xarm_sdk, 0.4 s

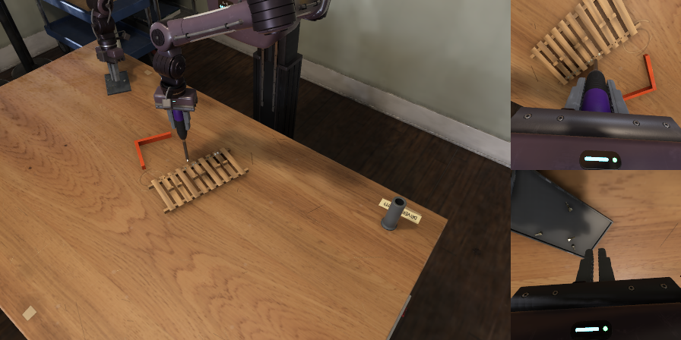R 305 -503 64, 18 17 -97, -10 98 15, 7. L 447 34 204, 0 1 -100, 51 -86 0, 31. Base. Camera 994 727 964, -53 -40 -75, -61 79 1
right.set_servo_cartesian([304.8, -502.6, 64.1, 171.1, 11.4, -175.8])
right.set_gripper_position(56)
left.set_servo_cartesian([446.6, 34.1, 204.2, -179.8, -0.3, 30.6])
left.set_gripper_position(240)
base.move(0.0, 0.0, 0.0)

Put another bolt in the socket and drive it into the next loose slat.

right.set_servo_cartesian([301.7, -563.4, 63.2, 175.6, 4.2, -209.2])
right.set_gripper_position(67)
left.set_servo_cartesian([446.5, 34.2, 205.2, -179.8, -0.3, 30.6])
left.set_gripper_position(0)
